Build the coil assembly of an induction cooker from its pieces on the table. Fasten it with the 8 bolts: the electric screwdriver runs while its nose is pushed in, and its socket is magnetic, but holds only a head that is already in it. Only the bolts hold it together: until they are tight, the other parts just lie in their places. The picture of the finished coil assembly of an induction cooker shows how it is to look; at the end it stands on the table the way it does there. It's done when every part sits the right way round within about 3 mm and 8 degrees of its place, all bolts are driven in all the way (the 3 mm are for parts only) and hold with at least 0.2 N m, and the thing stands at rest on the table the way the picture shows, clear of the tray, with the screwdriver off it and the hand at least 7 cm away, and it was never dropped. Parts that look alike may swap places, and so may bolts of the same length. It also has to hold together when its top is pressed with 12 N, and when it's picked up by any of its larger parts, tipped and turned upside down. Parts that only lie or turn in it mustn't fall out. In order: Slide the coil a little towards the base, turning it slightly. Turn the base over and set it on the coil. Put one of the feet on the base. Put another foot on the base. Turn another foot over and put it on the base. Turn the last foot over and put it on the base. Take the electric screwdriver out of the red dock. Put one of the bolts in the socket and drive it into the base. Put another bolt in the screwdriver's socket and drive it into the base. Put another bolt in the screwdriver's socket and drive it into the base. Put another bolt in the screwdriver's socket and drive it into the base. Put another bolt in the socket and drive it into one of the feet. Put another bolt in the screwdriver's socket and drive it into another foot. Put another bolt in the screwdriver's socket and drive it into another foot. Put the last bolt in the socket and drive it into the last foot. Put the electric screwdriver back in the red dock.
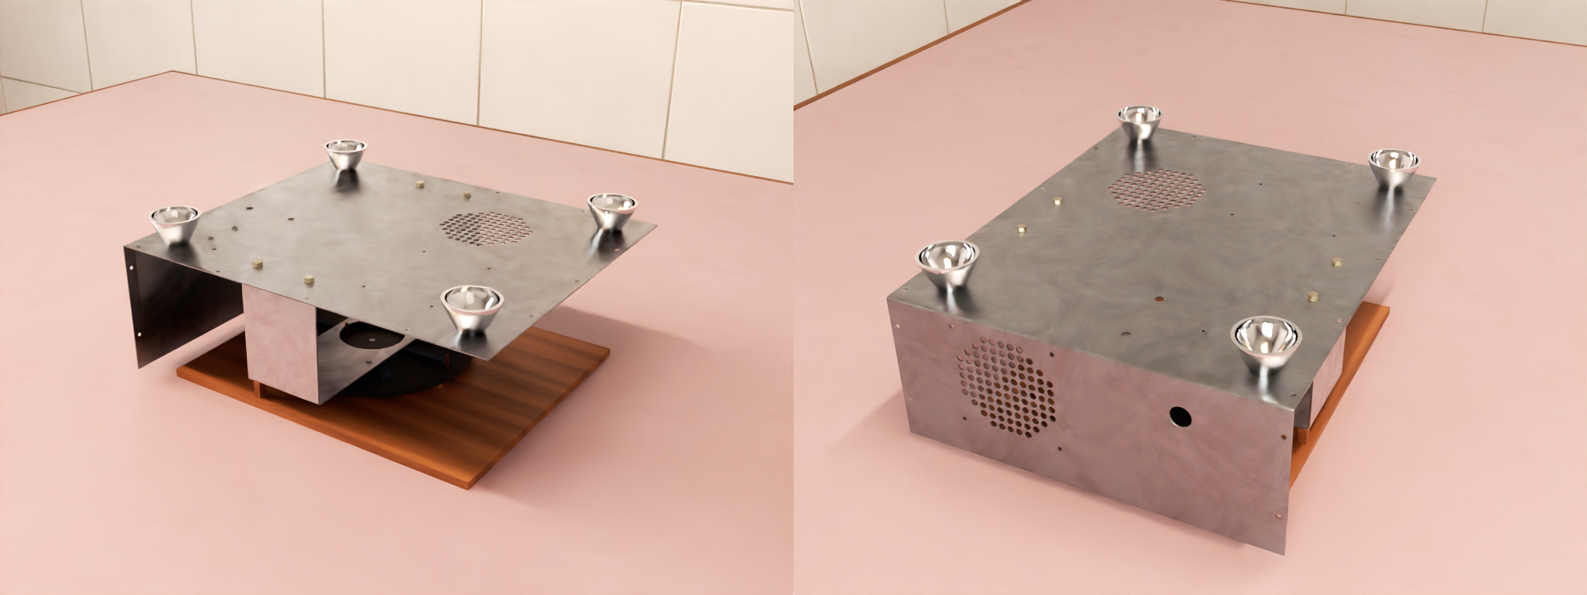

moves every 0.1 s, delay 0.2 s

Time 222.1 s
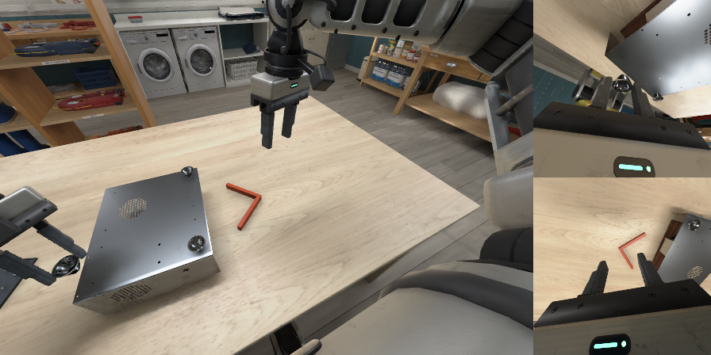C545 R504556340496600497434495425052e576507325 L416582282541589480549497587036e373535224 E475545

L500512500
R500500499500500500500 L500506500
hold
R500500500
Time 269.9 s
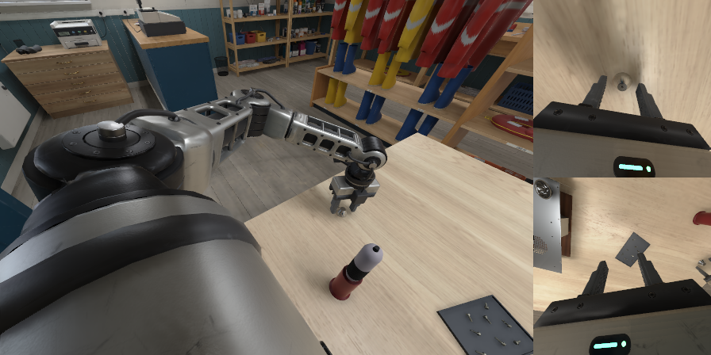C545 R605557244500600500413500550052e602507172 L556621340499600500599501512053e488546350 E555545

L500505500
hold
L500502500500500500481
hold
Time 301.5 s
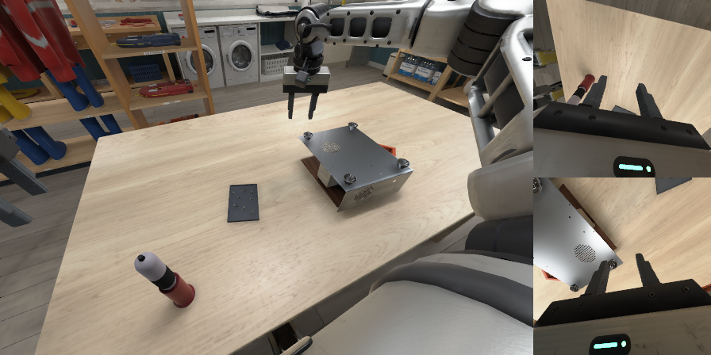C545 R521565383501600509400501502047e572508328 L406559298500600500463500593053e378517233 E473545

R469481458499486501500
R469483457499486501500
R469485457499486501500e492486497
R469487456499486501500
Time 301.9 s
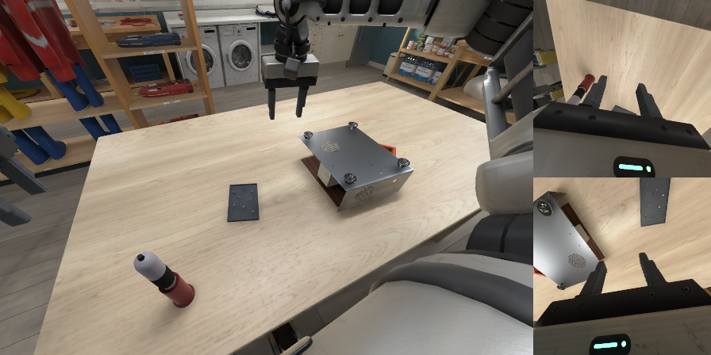C545 R508555365498600509402500481058e572501326 L406558298500600500463500593053e378517233 E473545

R470488456500486500500
R471490456500486500500
R470491455500486501500
R469493455500486501500e478487499
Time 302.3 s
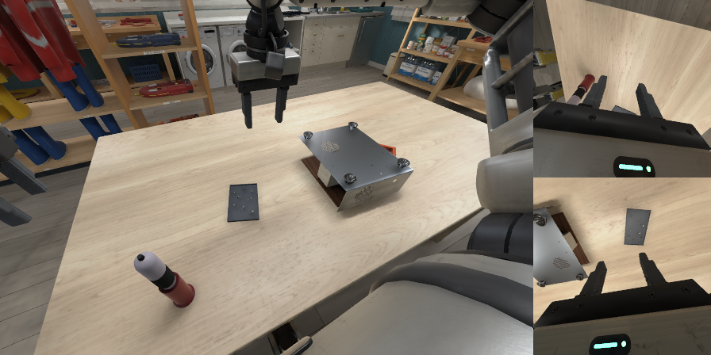C545 R494550346496600508408500461058e568496325 L406558298500600500463500593053e378517233 E473545

R468495455500486501500
R468498455500485501500
R469500454500485501500e469489497
R470501454500486501500
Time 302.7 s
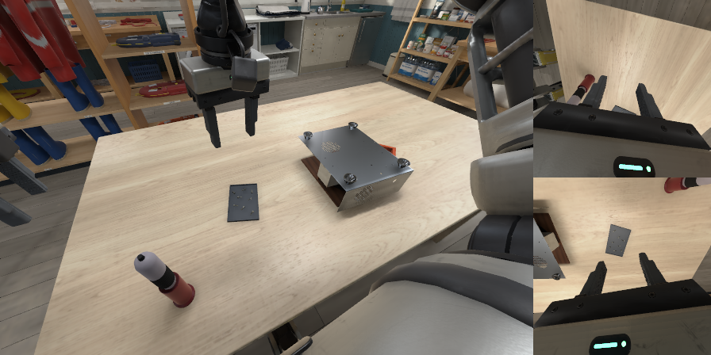C545 R481547326494599508418499442058e558491325 L406558298500600500463500593053e378517233 E473545

R470503454500486501500
R470507456500485501500e462493494
R471511457501485501500
R472515459501486501500
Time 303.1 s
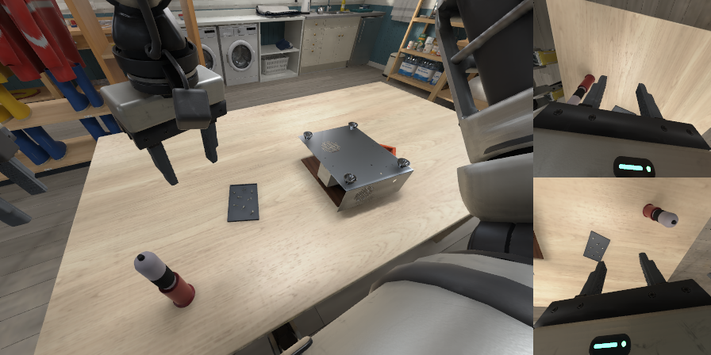C545 R468548306491599507433499426058e543486323 L406558298500600500463500593053e378517233 E473545

R474521462500487501500
R477526467500489501500
R483529476501491501500e470507492
R489528485500494501500
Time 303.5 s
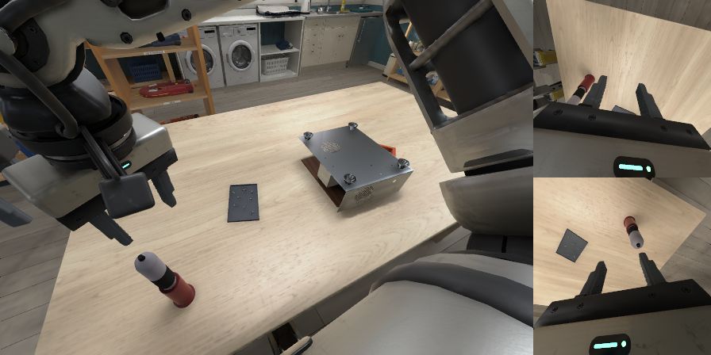C545 R456556288489599506450500413058e526486320 L406559298500600500463500593053e378517233 E473545

R494524493
R497520499500499500500
R498513500
R499507500
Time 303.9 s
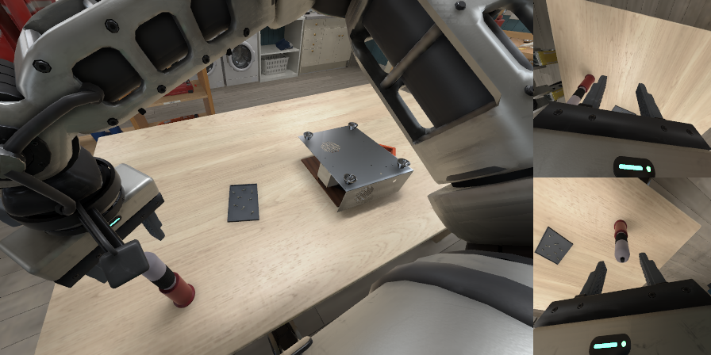C545 R451568282488599505457500410058e515490318 L406559298500600500463500593053e378517233 E473545

hold
hold
R500500500
hold
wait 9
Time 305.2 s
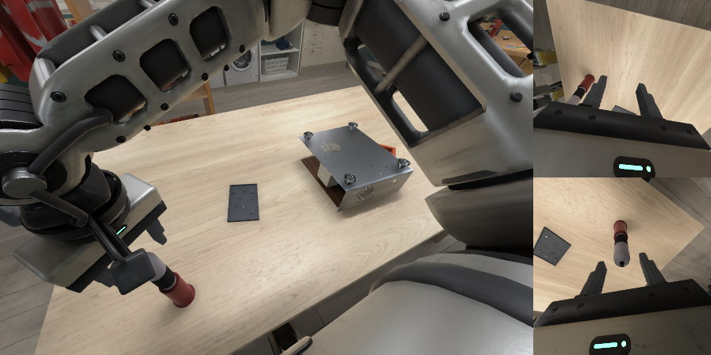C545 R451570282488599506457500410058e514492318 L406559298500600500463500593053e378517233 E473545

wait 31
R500501500
R500505500
R499511501
R498519501
R498526501e491509500
R499529501
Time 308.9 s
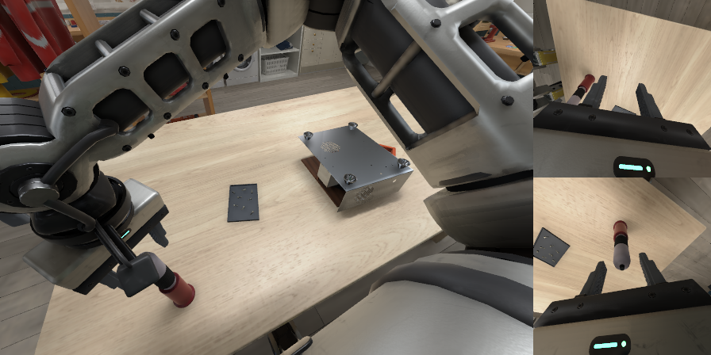C545 R451574283488599506457500410058e513493318 L406559298500600500463500593053e378517233 E473545

R499527501
R498521501
R498513500
R499506500
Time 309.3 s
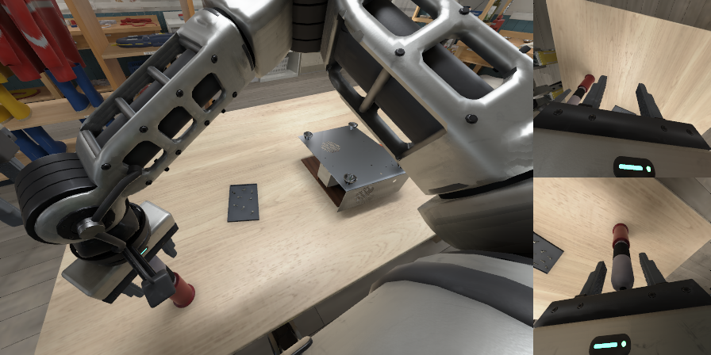C545 R450586283488599506457500410058e509498318 L406559298500600500463500593053e378517233 E473545

hold
hold
R500500500500500500460
R500500500500500500460
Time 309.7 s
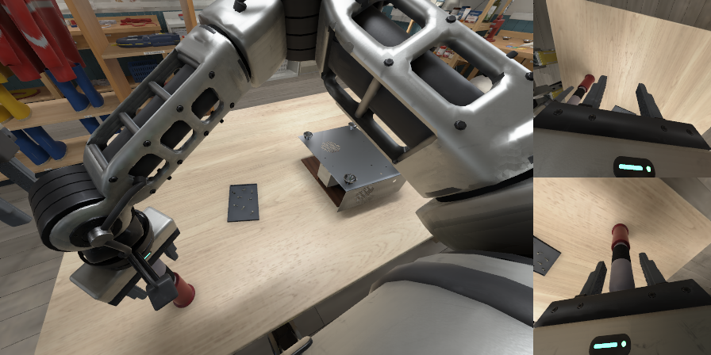C545 R450588283488599506457500410058e507500318 L406559298500600500463500593053e378517233 E473545

R500500500500500500460
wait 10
R500499500
R500496500
R500490500
R500482500
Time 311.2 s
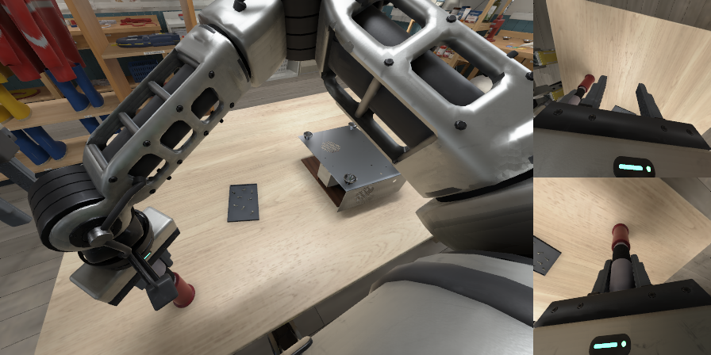C545 R450588283488599506457500410031e507500318 L406559298500600500463500593053e378517233 E473545

R500474500
R500469500
R500466501e511484497
R501465501
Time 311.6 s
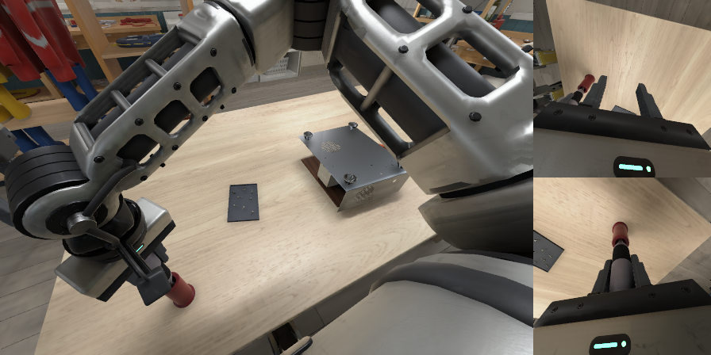C545 R450581283488599506457500410031e510497318 L406559298500600500463500593053e378517233 E473545

R502465501500501500500
R504465503500504500500
R507466508499508500500
R513467516499514500500e524484500
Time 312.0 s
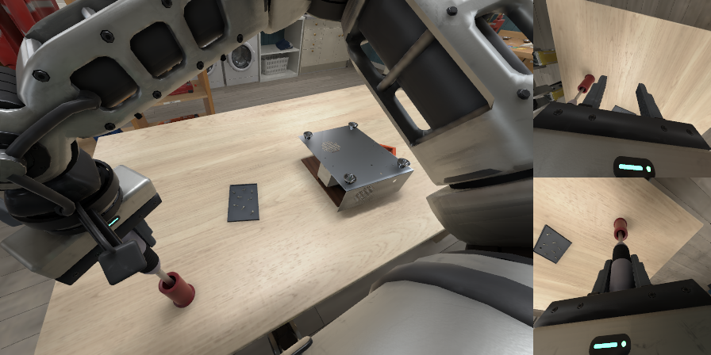C545 R450566283488599506456500410031e515490317 L406558298500600500463500593053e378517233 E473545

R520469525499520499500
R527475532499525499500
R532481537500528499500
R534487540500529499500e540494502
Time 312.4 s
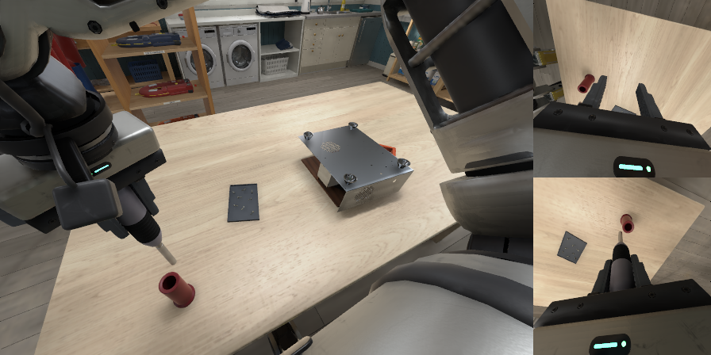C545 R456552290490599507439499421031e525484318 L406559298500600500463500593053e378517233 E473545

R534490542500529499500
R535493544500528499500
R535496546501527499500e536503502
R534497545501526499500
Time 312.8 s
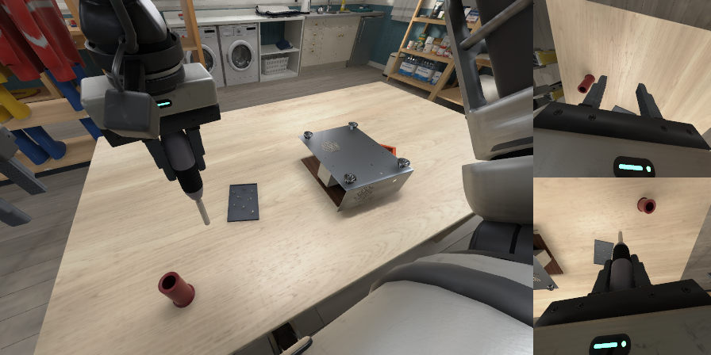C545 R470545307494599509411499454031e543482320 L406558298500600500463500593053e378517233 E473545

R534496543501524500500
R535495543502522500500e530506498
R533495541502519500500
R529495535501515500500
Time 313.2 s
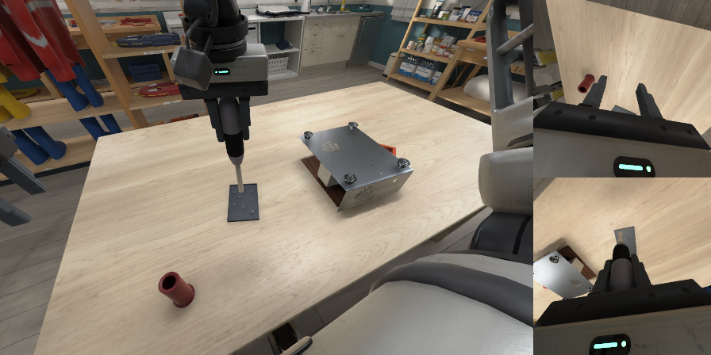C545 R485544327499599511400500491031e558484321 L406558298500600500463500593053e378517233 E473545

R523496529501511500500
R515497520501507500500e508501498
R508497511501504499500
R503498504
